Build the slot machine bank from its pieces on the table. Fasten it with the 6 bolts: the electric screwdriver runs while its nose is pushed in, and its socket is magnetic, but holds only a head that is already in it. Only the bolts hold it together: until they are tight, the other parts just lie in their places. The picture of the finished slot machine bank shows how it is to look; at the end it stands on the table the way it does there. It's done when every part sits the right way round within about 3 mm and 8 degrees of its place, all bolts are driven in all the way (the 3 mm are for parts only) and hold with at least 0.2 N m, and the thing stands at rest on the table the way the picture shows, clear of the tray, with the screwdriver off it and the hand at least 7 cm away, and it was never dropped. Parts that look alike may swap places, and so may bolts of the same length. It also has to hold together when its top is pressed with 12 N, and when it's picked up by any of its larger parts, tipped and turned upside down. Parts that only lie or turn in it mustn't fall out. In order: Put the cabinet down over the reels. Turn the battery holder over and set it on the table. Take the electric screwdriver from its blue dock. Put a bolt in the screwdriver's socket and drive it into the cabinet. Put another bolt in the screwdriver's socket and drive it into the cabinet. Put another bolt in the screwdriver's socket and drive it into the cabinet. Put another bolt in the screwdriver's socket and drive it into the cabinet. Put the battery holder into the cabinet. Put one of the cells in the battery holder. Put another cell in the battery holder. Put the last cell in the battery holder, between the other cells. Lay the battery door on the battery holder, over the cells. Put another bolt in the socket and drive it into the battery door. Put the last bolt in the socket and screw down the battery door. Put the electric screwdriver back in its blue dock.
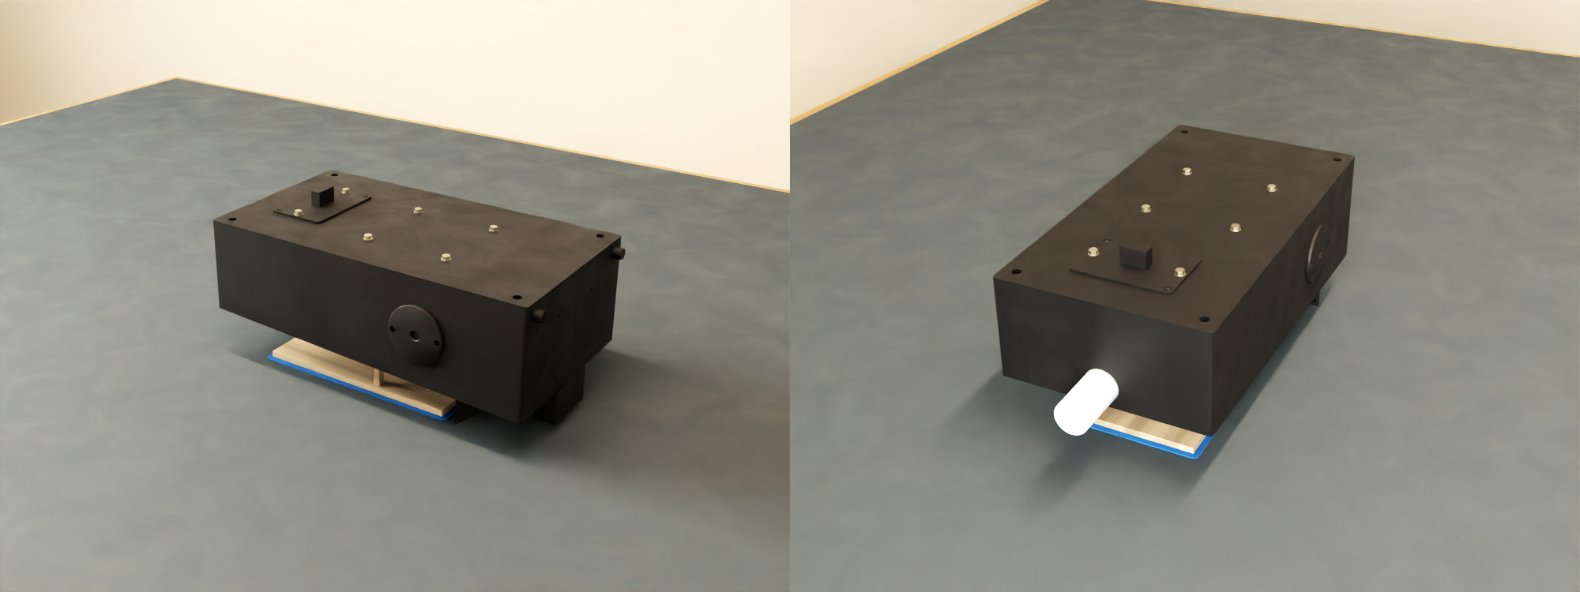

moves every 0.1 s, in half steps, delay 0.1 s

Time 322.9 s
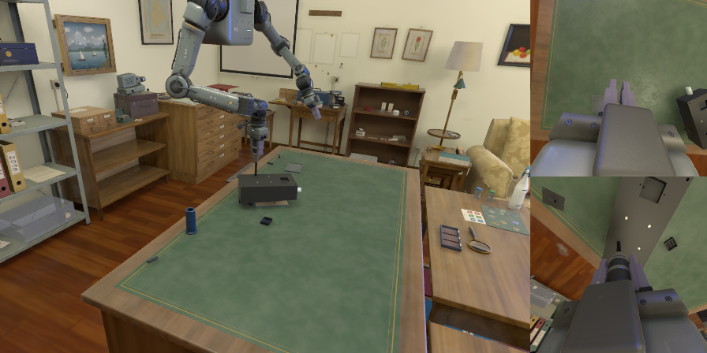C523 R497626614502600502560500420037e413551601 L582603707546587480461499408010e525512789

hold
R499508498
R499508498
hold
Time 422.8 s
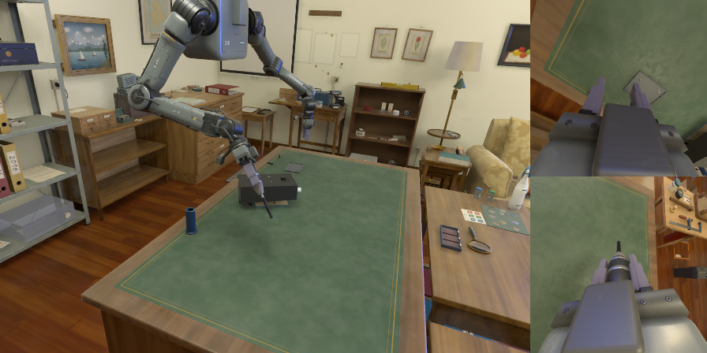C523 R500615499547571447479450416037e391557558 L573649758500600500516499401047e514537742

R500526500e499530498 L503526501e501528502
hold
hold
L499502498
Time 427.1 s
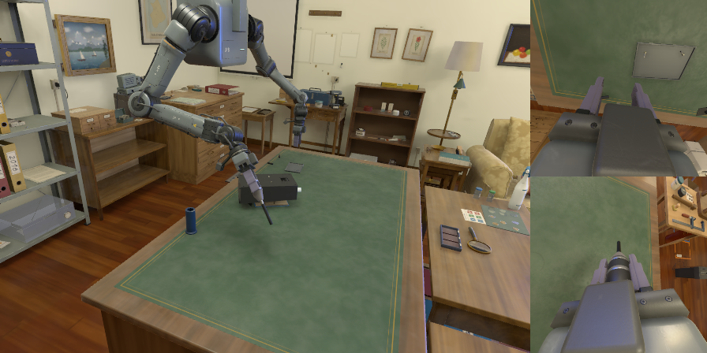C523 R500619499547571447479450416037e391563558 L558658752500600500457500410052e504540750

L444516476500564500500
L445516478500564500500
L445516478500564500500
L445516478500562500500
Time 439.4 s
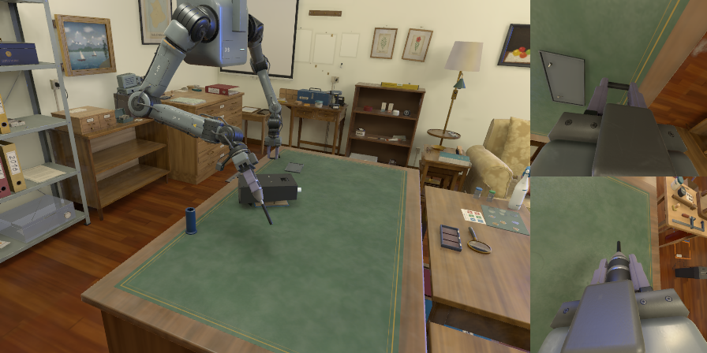C523 R500619499547571447479450416037e391563558 L521668716502600498402502519037e493537754

L514470407497454499500
L512470408498456501500
L512470408498456501500
L512472408497454499500
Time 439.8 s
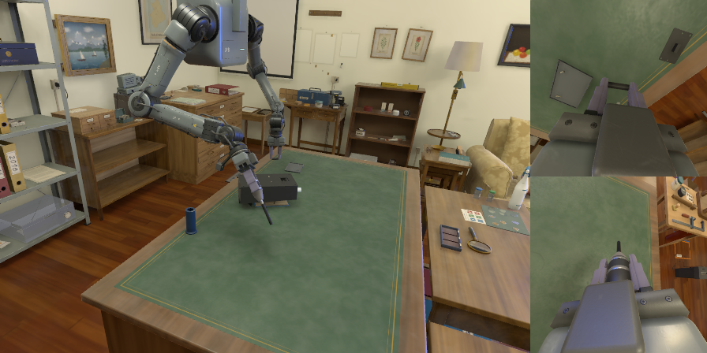C523 R500619499547571447479450416037e391563558 L524661695503600497401502485037e489544749

L512474406497454499500
L510474406498454501500
L510474406497452503500
L508476407496452502500e460558417
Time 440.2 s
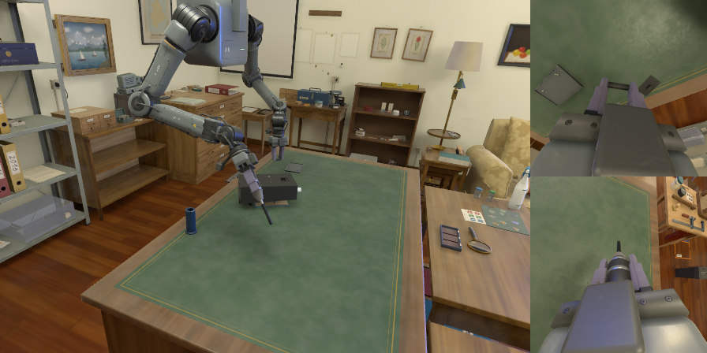C523 R500619499547571447479450416037e391563558 L526655674504600497413502451037e483556738

L508478407498452501500
L507480405501450502500
L508482403501450502500
L506484402499450503500
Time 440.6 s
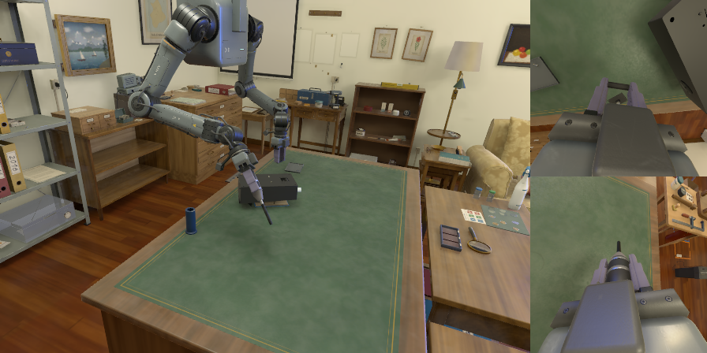C523 R500619499547571447479450416037e391564558 L527650653503600497438500422037e475568719

L505486404499450503500
L503486405501448502500
L503488405501448502500
L503490405501448502500
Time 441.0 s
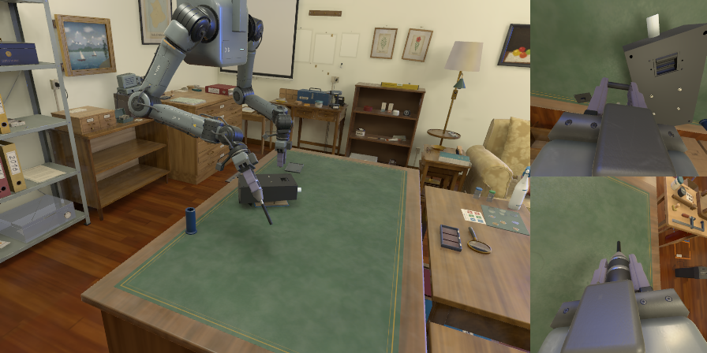C523 R500619499547571447479450416037e391564558 L528647632502600498473499404037e476574702

L502498410501450502500
L502516423501458502500
L499528448501472502500
L500528476498488501500
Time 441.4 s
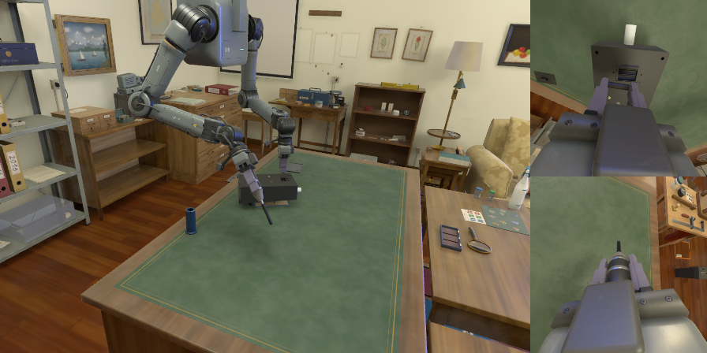C523 R500619498547571447479450416037e391564558 L528647612501600500511500401037e483576688

L500522496
L501516502500500500500
L500510500
hold
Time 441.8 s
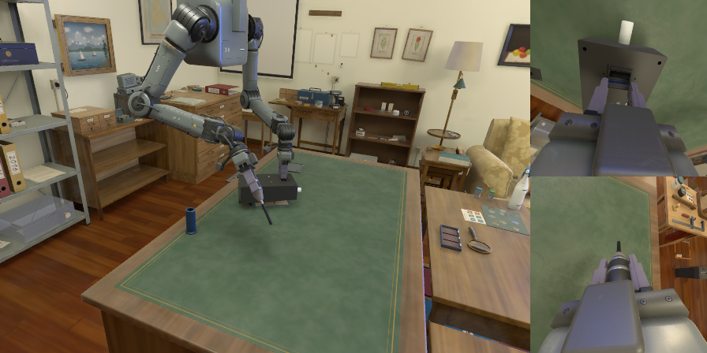C523 R500619499547571447479450416037e391564558 L528652609500600500516500401037e485576685

L500502500
hold
hold
hold
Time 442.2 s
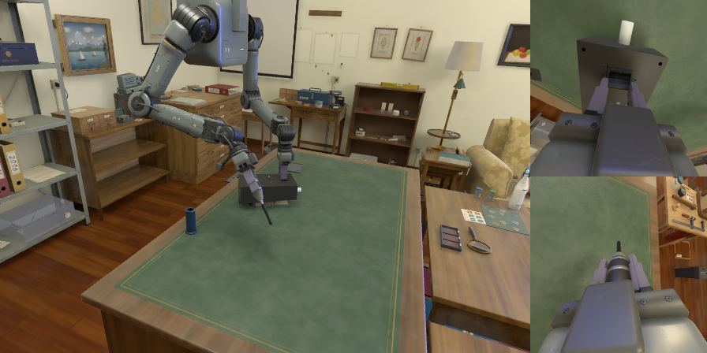C523 R500619499547571447479450416037e391564558 L528653609500600500516500401037e486576685

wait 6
L500500500502500499500
L501502502504500500500
L501502502507500501500
L502500499507498501500
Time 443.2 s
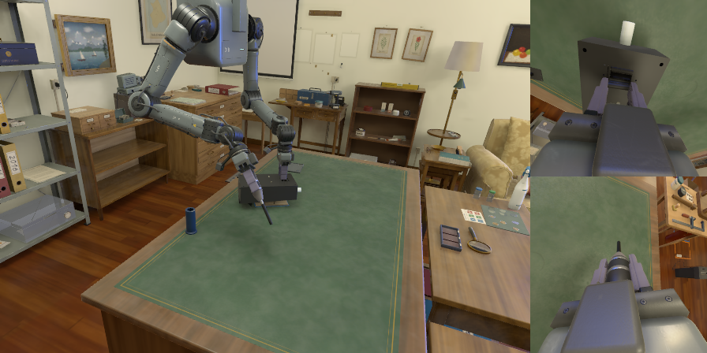C523 R500619499547571447479450416037e391564558 L528653609500600502516502401037e486576685

L502500499507498501500
L500502500507500501500
L500506500505500502500
L502508499
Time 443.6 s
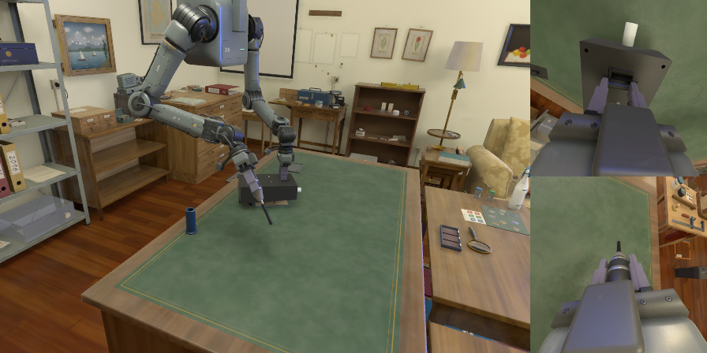C523 R500619499547571447479450416037e391564558 L528654609499600508517508402037e488576682

L501506497
L500502496
L500500496
L501502497
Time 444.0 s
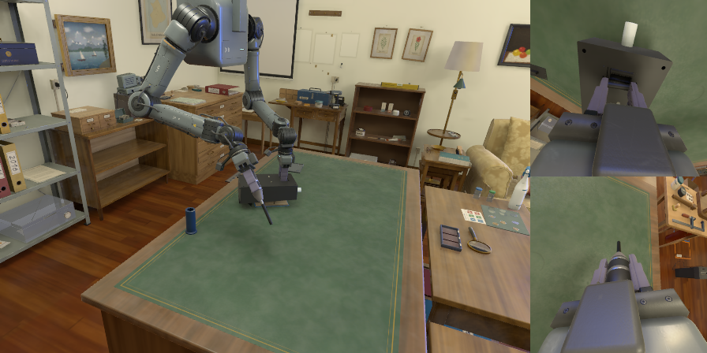C523 R500619499547571447479450416037e391564558 L529655609498600508517508402037e489576681

L500502500497500499500
hold
L500502500497500499500
hold
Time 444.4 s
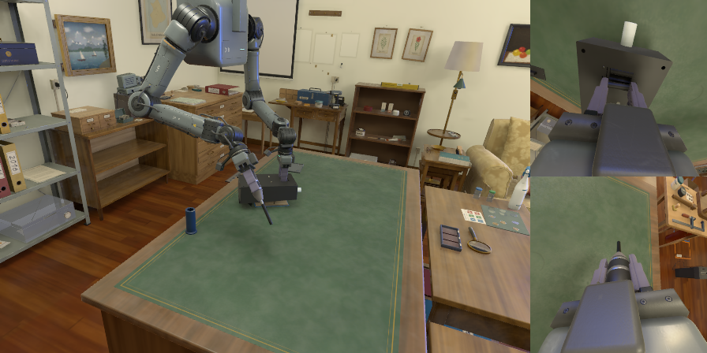C523 R500619499547571447479450416037e391564558 L529655609499600507517507402037e489576682

L500500500497500499500
hold
L500502500498500501500
L499502498498500501500
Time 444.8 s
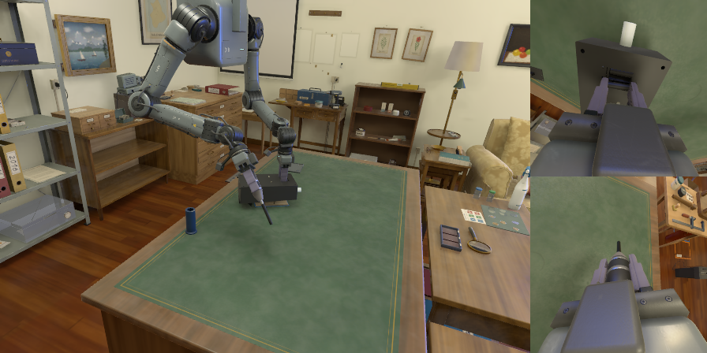C523 R500619499547571447479450416037e391564558 L529655609500600505517505402037e488576682

L499502498497500499500
L500502500
L500502500497500499500
hold
